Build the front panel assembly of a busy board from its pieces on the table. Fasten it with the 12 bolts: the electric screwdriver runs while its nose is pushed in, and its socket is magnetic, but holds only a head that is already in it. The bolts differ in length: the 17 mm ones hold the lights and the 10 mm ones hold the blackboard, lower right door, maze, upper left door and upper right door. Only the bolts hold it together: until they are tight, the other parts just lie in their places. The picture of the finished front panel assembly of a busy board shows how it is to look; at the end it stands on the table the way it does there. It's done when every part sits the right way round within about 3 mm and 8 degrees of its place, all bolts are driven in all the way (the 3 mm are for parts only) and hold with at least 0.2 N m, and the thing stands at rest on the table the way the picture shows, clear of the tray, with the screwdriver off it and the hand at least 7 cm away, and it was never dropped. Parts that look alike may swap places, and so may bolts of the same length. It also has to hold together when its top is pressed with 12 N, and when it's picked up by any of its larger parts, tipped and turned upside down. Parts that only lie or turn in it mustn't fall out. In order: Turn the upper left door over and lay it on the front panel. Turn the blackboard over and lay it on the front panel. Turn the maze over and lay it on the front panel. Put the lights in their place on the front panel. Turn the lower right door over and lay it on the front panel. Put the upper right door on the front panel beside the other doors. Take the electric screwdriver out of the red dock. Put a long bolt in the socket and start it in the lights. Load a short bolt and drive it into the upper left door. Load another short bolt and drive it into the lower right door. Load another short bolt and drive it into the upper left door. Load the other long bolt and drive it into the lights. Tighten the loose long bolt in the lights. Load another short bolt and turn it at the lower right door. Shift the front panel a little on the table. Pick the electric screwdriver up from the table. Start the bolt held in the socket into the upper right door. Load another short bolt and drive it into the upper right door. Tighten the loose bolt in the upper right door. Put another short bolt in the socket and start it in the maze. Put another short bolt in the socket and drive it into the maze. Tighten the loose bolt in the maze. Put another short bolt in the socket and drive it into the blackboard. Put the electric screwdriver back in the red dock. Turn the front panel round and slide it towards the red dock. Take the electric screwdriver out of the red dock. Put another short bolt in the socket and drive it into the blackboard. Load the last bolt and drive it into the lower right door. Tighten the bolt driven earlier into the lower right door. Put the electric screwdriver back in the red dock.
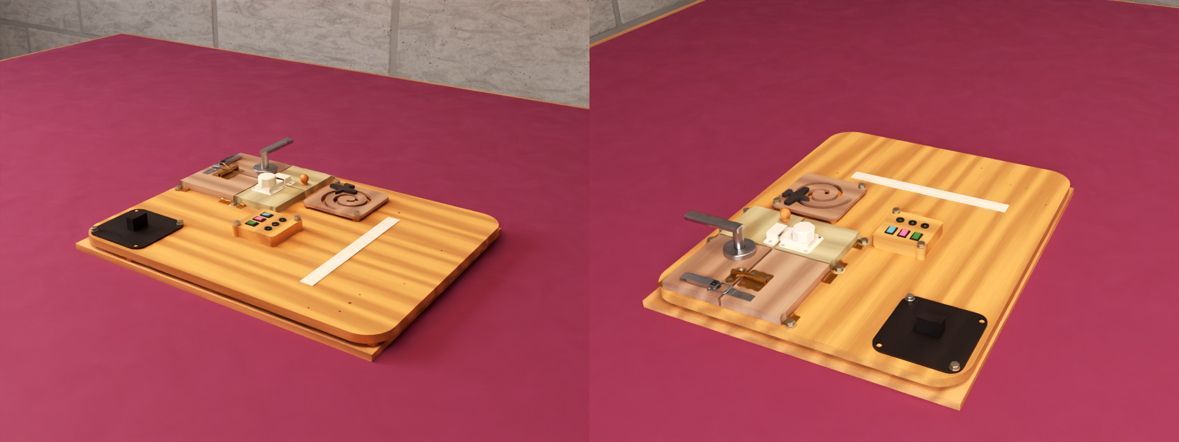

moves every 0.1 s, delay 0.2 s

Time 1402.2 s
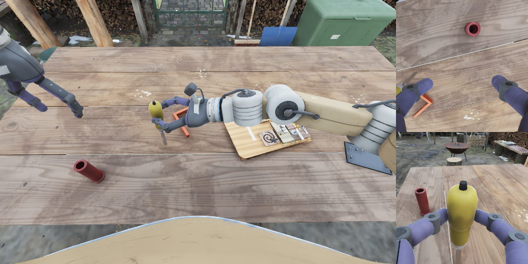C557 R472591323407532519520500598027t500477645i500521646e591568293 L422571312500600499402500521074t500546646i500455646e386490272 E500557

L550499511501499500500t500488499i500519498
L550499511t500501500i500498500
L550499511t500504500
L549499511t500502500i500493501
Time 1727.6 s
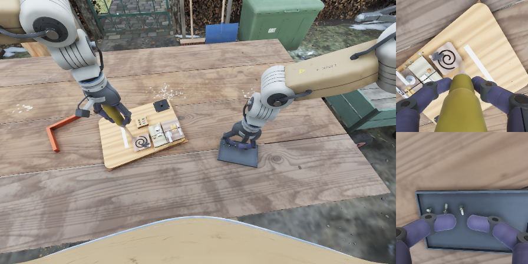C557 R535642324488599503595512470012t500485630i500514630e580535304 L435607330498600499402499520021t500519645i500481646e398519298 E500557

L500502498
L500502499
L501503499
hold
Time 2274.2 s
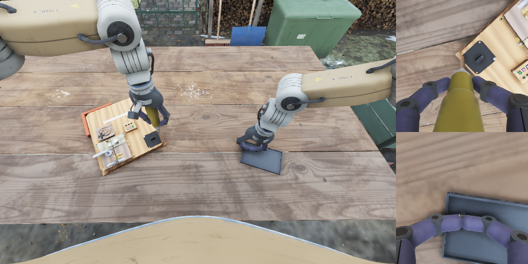C557 R548648323492600502596508474000t500493629i500507630e590543301 L463612332500600499402500519022t500519645i500480646e419529305 E500557

R508498497498500492500
R505499498499500494500i500497498
R503500498t500501500i500499500
R501499498t500499500i500501500
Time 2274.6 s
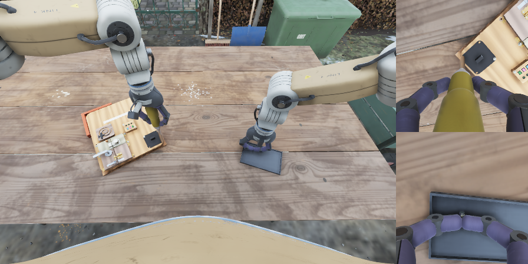C557 R553648322504600498597496474000t500493629i500506630e585542303 L463612332500600499402500519022t500519645i500480646e419529305 E500557

Rt500497500i500503500
Ri500503500
Rt500497500i500504500
Rt500498501i500503501 Lt500469484
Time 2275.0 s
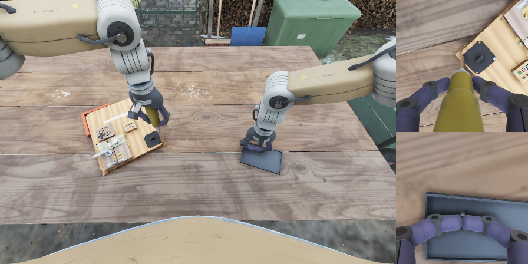C557 R553648322507600497596493474000t500492629i500507630e583542303 L463612332500600500402500519022t500519645i500480646e419529305 E500557

R500499499
Rt500496501i500504501
Rt500497500
R500498499t500497500
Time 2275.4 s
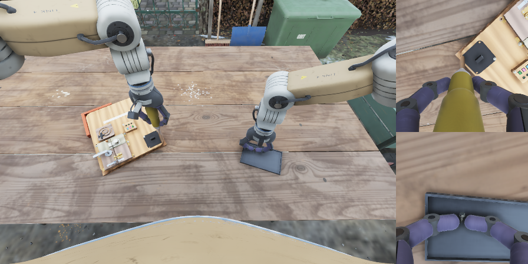C557 R553648322507600497596493474006t500489630i500511630e583542303 L463612332500600500402500519022t500519645i500480646e419529305 E500557

Rt500498500
hold
R500496499
R500494499
R499492499
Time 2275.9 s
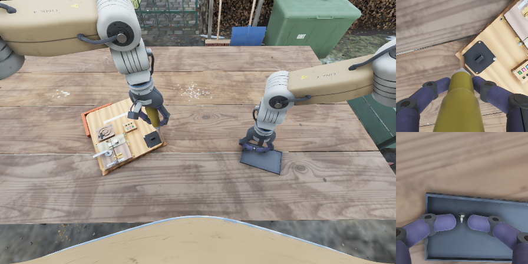C557 R554648322507600497596493474013t500485630i500514631e583542303 L463612332500600499402500519022t500519645i500480646e419529305 E500557

R500491499t500501500
R500493499
hold
hold
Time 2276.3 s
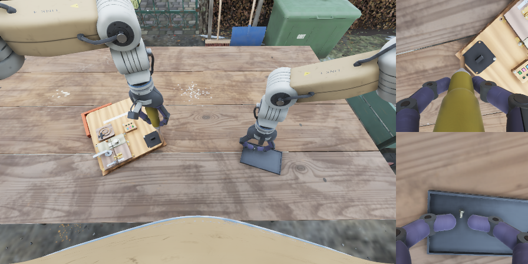C557 R554645322507600498596493474012t500485630i500514631e584540303 L463612332500600499402500519022t500519645i500480646e419529305 E500557

hold
hold
hold
hold
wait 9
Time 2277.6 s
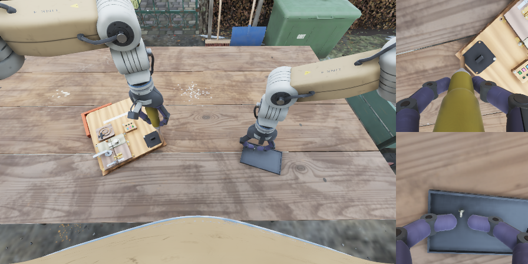C557 R553645322507600497596493474012t500486630i500514631e584540303 L463612332500600499402500519022t500519645i500480646e419529305 E500557

hold
hold
hold
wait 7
R500500499
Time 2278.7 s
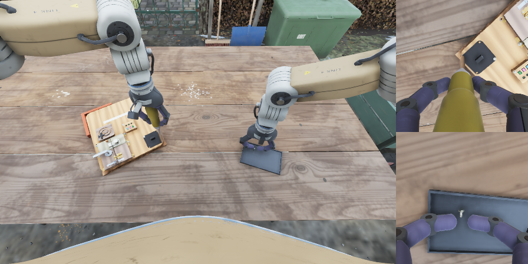C557 R553645322507600497596493474012t500486630i500514631e584540303 L463612332500600499402500519022t500519645i500480646e419529305 E500557

R501502499
R501503499500501500500
R501503499
R500502499
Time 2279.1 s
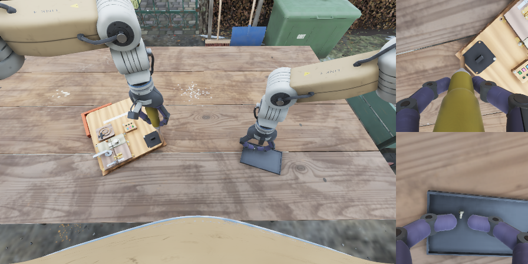C557 R554646322507600497596493474012t500486630i500514631e584540303 L463612332500600499402500519022t500519645i500480646e419529305 E500557

R500502499
R500502498
R500501498
R500501499
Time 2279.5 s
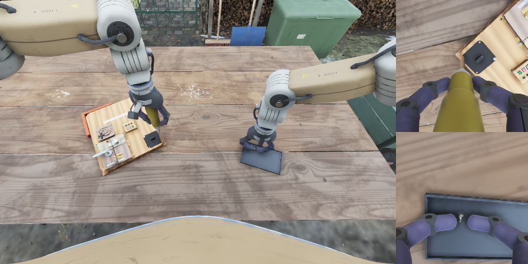C557 R554648322507600497596493473012t500486630i500514631e584541303 L463612332500600499402500519022t500519645i500480646e419529305 E500557

R500501499
R500501499
R500498499t500499501
hold
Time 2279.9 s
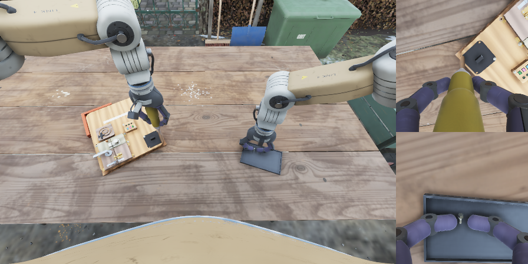C557 R554648322507600497596493473011t500486629i500514631e584542303 L463612332500600500402500519022t500519645i500480646e419529305 E500557

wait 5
R500500499t500501500i500497499
R500501498t500503498i500494497
R500502498t500503499i500495497
Ri500496498
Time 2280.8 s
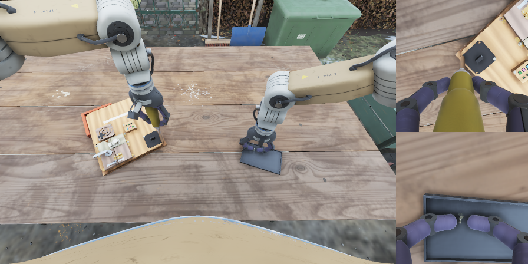C557 R554648322507600497596493473011t500486630i500514631e584542303 L463612332500600499402500519022t500519645i500480646e419529305 E500557

R500501499
Ri500499500
Rt500501501i500499500
Ri500499500
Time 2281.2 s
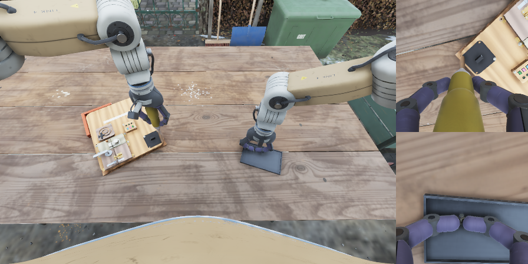C557 R554649322506600497596493473002t500489627i500508628e583543303 L463612332500600500402500519022t500519645i500480646e420529305 E500557

Ri500498500e501506499
Rt500501501
Ri500498500
Rt500501501
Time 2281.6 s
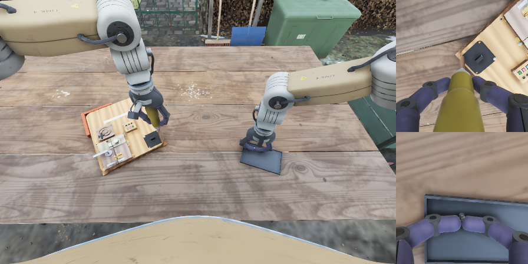C557 R554649322506600497596493473000t500491627i500507628e584543303 L463612332500600500402500519022t500519645i500480646e420529305 E500557

hold
hold
Rt500501501i500498499
Ri500497499
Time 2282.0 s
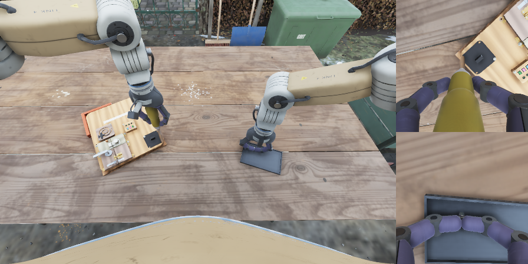C557 R554649322506600497596493473000t500492627i500507629e584544303 L463612332500600499402500519022t500519645i500480646e420529305 E500557

R501498498t500503500i500495498
R501496498
R501493499i500494497
R500489499t500504498
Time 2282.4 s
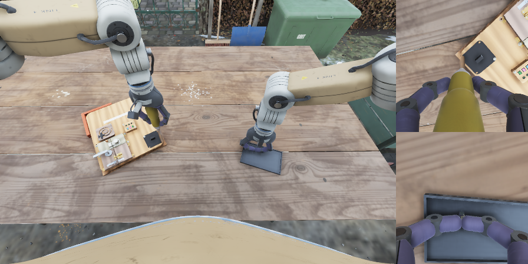C557 R554649322507600497596493473000t500492628i500507629e584544303 L463612332500600499402500519022t500519645i500480646e419529305 E500557

R500486499i500494497
R500486499
R500490499
hold
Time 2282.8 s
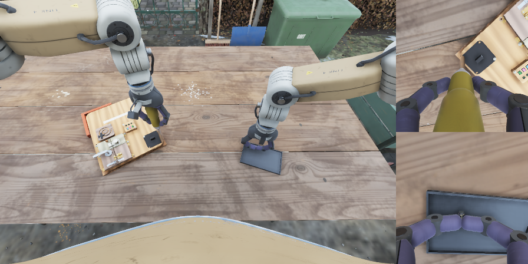C557 R554644322507600498596493473000t500492629i500506629e585541302 L463612332500600499402500519022t500519645i500480646e419529305 E500557

Rt500505497
hold
hold
hold
